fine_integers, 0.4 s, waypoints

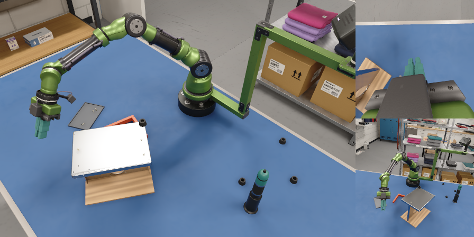R 609 -174 139, 52 10 -85, 20 -98 0, 6. Camera 737 625 913, -49 -49 -72, -72 70 1
60852,-17433,13875,-29603,-2930,-8405,613

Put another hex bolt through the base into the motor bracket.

62990,-14967,16365,-26702,-7442,-10092,11
